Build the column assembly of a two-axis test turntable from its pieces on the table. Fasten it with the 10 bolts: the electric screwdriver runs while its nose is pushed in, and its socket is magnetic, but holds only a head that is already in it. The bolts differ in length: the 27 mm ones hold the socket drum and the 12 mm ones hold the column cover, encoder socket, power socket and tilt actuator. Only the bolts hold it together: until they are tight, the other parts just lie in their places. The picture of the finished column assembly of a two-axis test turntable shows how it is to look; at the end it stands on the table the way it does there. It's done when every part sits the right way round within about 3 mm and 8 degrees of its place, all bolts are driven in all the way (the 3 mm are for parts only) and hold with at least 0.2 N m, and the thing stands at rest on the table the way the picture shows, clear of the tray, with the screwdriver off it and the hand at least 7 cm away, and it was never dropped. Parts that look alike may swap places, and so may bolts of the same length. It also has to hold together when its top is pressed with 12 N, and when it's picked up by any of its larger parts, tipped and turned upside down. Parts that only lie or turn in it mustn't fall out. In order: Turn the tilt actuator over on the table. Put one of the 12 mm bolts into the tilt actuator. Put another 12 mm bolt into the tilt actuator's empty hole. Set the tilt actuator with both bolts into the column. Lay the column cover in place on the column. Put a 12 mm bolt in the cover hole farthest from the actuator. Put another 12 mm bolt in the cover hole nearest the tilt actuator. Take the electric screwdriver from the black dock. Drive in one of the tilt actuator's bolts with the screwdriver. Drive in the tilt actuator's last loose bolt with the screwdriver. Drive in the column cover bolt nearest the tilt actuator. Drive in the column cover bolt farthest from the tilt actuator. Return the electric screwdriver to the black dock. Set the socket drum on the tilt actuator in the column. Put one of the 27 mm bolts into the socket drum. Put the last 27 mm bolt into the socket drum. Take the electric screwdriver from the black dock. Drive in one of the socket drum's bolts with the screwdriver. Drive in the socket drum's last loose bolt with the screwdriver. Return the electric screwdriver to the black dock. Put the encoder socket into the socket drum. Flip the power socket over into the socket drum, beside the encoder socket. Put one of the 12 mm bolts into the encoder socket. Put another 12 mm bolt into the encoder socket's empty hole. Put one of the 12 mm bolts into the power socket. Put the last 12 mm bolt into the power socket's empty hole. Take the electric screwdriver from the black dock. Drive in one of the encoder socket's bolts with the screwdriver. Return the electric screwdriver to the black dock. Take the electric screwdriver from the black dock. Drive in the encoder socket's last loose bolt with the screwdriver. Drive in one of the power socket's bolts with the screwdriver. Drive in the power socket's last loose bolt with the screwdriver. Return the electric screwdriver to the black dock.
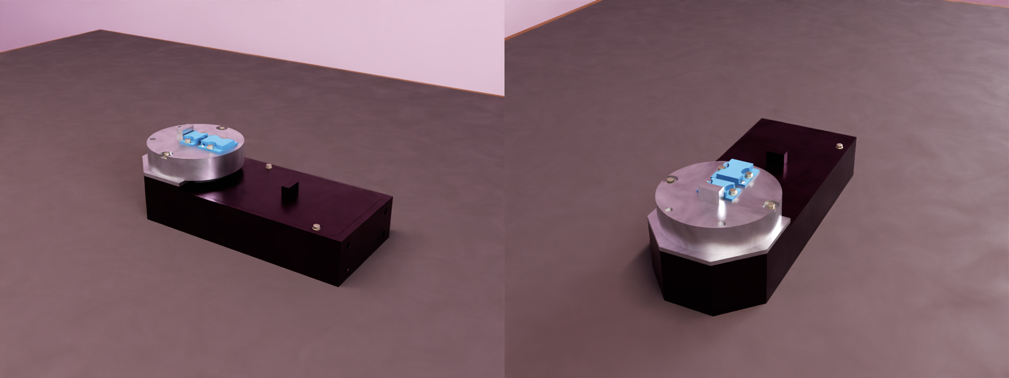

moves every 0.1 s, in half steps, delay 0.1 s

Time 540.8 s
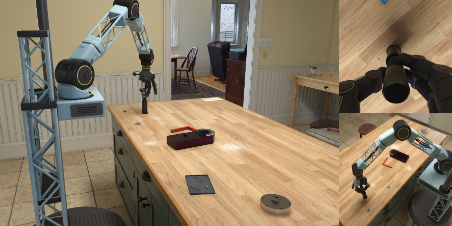C515 R460616796497600505539496592016t500477675i530512677m500517678r470595676e442477702

Rt500499500i500501500m500501500
R499498498
Rt500499500m500501500
Ri500500499
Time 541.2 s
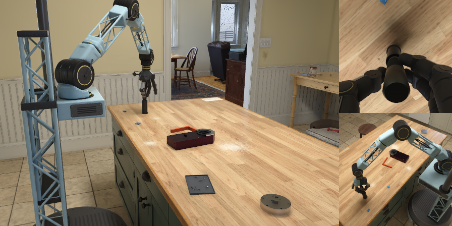C515 R459616796497600505539496592020t500476676i530514678m500519678r470595676e442477702

Rt500498500i500502500m500502500
Rt500493500i500509500m500506500r500508496
Rt500488500i500517500m500511500r500517491
Rt500487500i500521500m500514500r500523486
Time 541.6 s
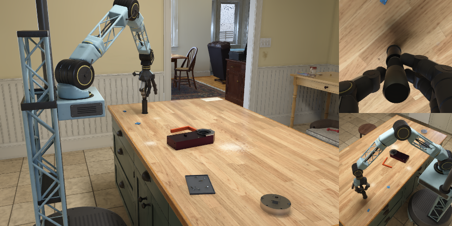C515 R459616796497600505539496592028t500472676i530518678m500523678r470598675e442477702

Rt500489500i500515500r500519487
Rt500495500
Rt500499500i500502500r500508493
Rt500501500
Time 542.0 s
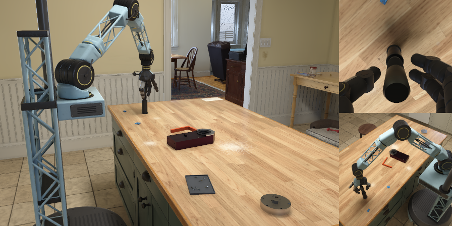C515 R459616796497600505539496592051t500461676i530536678m500535678r470620661e442477702

R500498500r500504497
R500486500t500501500
R500472500
R500450500
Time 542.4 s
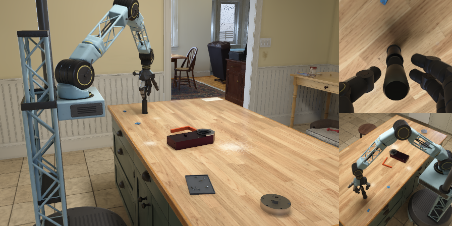C515 R459614796497600505539496592051t500462676i530536678m500536678r470625657e442476702

R501434502
R501424502
R500426500
R499440498
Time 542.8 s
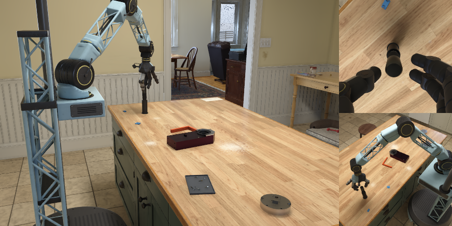C515 R460600796497600505539496592050t500462676i530536678m500536678r470625657e440471697

R501458497
R502480499
hold
hold
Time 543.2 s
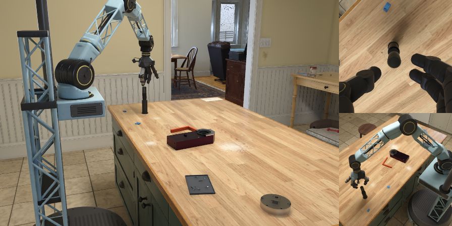C515 R459593796497600505539496592050t500462676i530536678m500536678r470625657e439467694

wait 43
Rt500495502i500509502m500505502
Rt500482505i500528503m500521504
Rt500462504i500563495m500535503
Rt500451499i500571484m500546499
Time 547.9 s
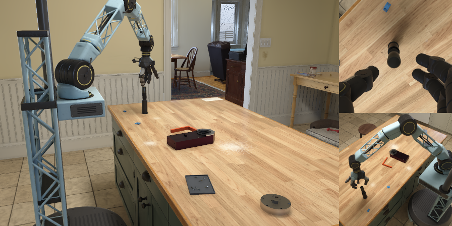C515 R459593796497600505539496592070t500453679i530552681m500547681r470625657e439467694

Rt500464497i500552483m500533497
Rt500477495i500527485m500522496
Rt500489496i500514490
Ri500510492
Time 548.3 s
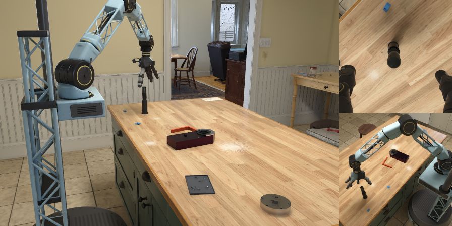C515 R459593796497600505539496592152t500412678i530615664m500587679r470625657e439467694

Ri500508494m500502499
Rt500498499
hold
R501496497
R504490491500502500500
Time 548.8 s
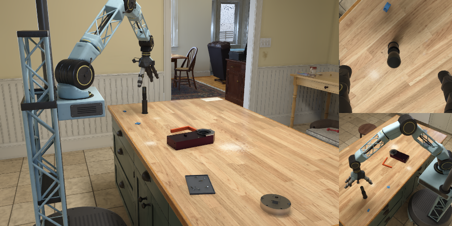C515 R459593796497600505539496592152t500407676i530624657m500590678r470625657e439467694

R509488480500504500500t500503500m500497500
R516488462500506500500t500507500m500493500
R524492443500508500500t500510500m500491500
R532496426500512500500t500510500m500490500
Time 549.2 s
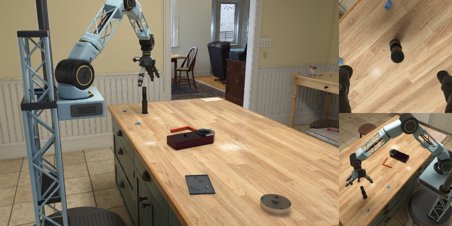C515 R461591792498600505541496591152t500411676i530624657m500587678r470625657e438464691

R538500413498514501500t500510500m500490500
R541504407498514501500t500508500m500489500
R543504405498514501500t500507499m500496499
R540506405497514499500t500506499m500496499
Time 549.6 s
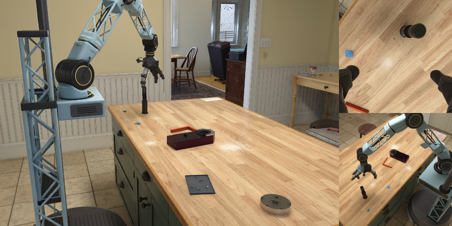C515 R469591775498600505550496587128t500422677i530624657m500574678r470625657e439457680

R541508407497514499500t500497500m500496500
R544510407500516500500t500504502i500495504m500484502r500497503
R545510406498516501500t500515502i500493506m500471501r500494506
R541508407498514501500t500520502i500493506m500471500r500493506
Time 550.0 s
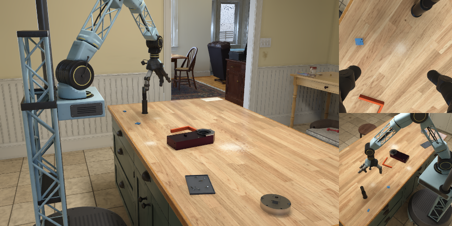C515 R478593755499600505559496581120t500424677i530624658m500567678r470624657e440451670

R537508407497514499500t500500498i500504497m500512499r500502498
R540506405499514498500
R540506405498514501500m500524499r500505496
R538506406498516501500r500505496
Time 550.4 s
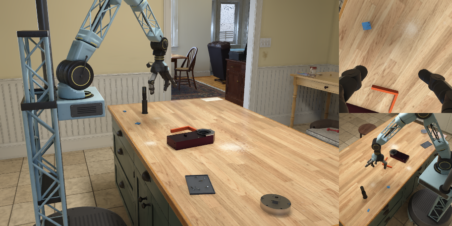C515 R486594735500600505567497574104t500433677i530623659m500560680r470620661e440447660

R537508407497516499500r500504496
R539508408497514499500
R541508407498514501500
R543510405498516501500r500504496
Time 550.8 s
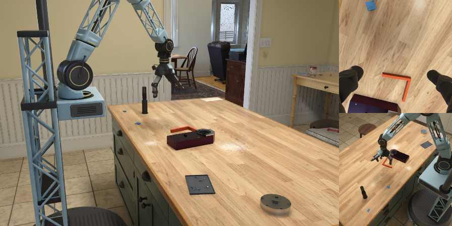C515 R494596715500600504575497566117t500429676i530624657m500569678r470622660e441444652

R543508405499516498500r500503497
R541506407499514498500
R541508407498514501500
R540510405498514501500r500503497
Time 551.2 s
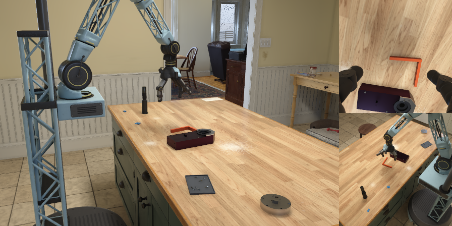C515 R503598696501600504582497558117t500429676i530624657m500569678r470621661e442443644

R540512405498514501500
R541510407499516498500
R543510405499516498500r500503497
R543508405497514499500
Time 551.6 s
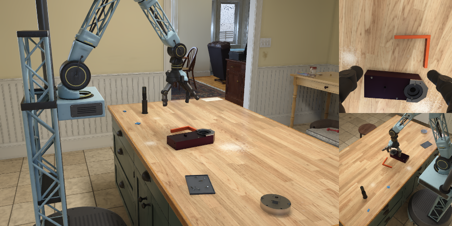C515 R512600676500600504587498548117t500429676i530624657m500569678r470619662e446443638

R541506407498514501500r500503497
R542504404498514501500r500503497
R543506403499516498500r500503497
R542508404499516498500
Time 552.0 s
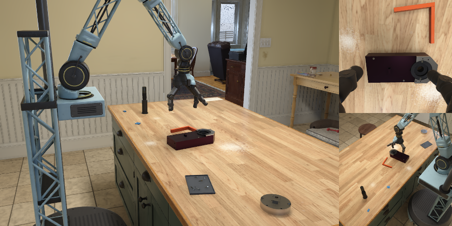C515 R521601656500600503592499539117t500429676i530624657m500569678r470617663e450444631

R540510405498514501500
R541508407498514501500
R544506407499516498500r500506495
R541504407499516498500
